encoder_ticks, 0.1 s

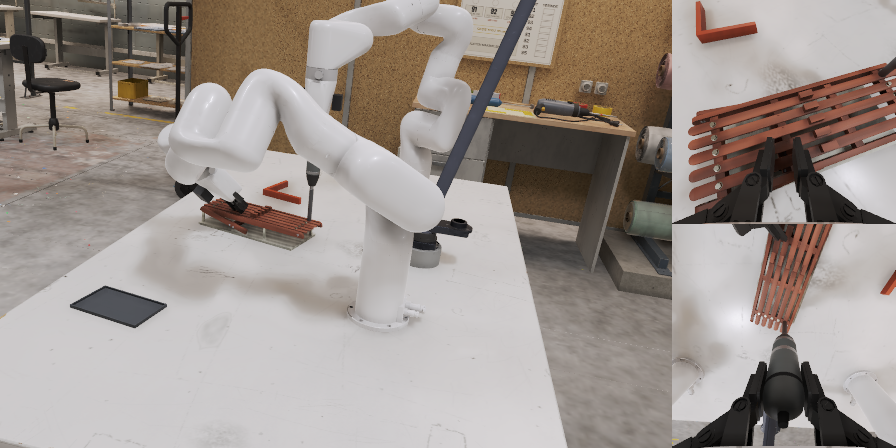R joints 50 -16 2 129 1 67 47, 296 -18 259, 0 1 -100, 8 -100 -1, 35. L joints 146 -59 -114 110 -10 48 -94, 483 8 75, -38 -60 -70, -85 53 0, 20. Camera -16 1429 593, 15 -93 -35, -97 -20 10
2621,1862,2073,3511,2061,2815,2585,35,3709,1374,747,3302,1933,2596,977,20

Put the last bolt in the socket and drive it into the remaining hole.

2621,1861,2072,3522,2062,2803,2584,20,3710,1372,740,3307,1929,2589,975,20
